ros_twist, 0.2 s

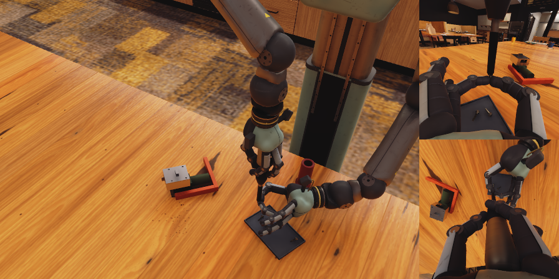R 515 -2 984, -1 0 -100, 19 98 0, 25, tips 0 -10 144, 23 2 146, 0 33 146, -23 0 145. L 517 12 845, 64 -77 -1, -77 -64 0, 0, tips 0 9 129, 23 -77 145, 0 -6 131, -23 -78 145. Base. Camera 1121 245 1679, -61 -39 -69, -54 84 0

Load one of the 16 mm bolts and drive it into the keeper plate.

right_twist: {linear: {x: -0.005, y: 0.001, z: -0.005}, angular: {x: 0.00, y: 0.00, z: 0.00}}
right_gripper: {position: 0.011}
right_thumb: {thumb_x: 0.000, thumb_y: 0.000, thumb_z: 0.000}
right_index: {index_x: 0.000, index_y: 0.000, index_z: 0.000}
right_middle: {middle_x: 0.000, middle_y: 0.000, middle_z: 0.000}
right_ring: {ring_x: 0.000, ring_y: 0.000, ring_z: 0.000}
left_twist: {linear: {x: 0.000, y: 0.000, z: 0.000}, angular: {x: 0.00, y: 0.00, z: 0.00}}
left_gripper: {position: 0.000}
left_thumb: {thumb_x: 0.000, thumb_y: 0.000, thumb_z: 0.000}
left_index: {index_x: 0.000, index_y: 0.000, index_z: 0.000}
left_middle: {middle_x: 0.000, middle_y: 0.000, middle_z: 0.000}
left_ring: {ring_x: 0.000, ring_y: 0.000, ring_z: 0.000}
cmd_vel: {linear: {x: 0.000, y: 0.000}, angular: {z: 0.00}}
